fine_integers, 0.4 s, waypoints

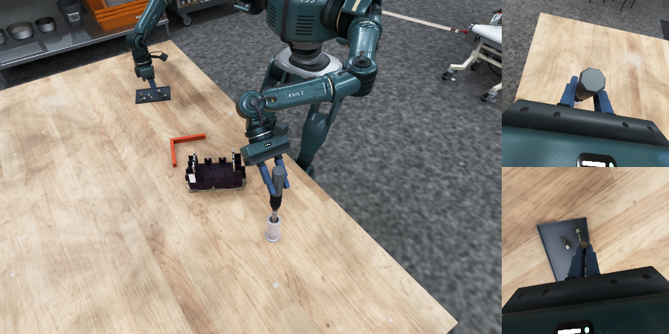R 402 -458 807, -1 19 -98, 61 78 15, 5. L 659 321 1002, 30 64 -70, 91 -42 1, 29. Base. Camera 1113 580 1654, -53 -40 -75, -60 80 0
40204,-45770,80696,-9828,-28997,-2751,486,65909,32123,100248,-21697,-13850,-9096,2886,0,0,0

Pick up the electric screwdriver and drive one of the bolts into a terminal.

43262,-39529,81868,-11723,-26776,-5490,10,65033,28333,103896,-22841,-12749,-9172,13,-1,-1,0
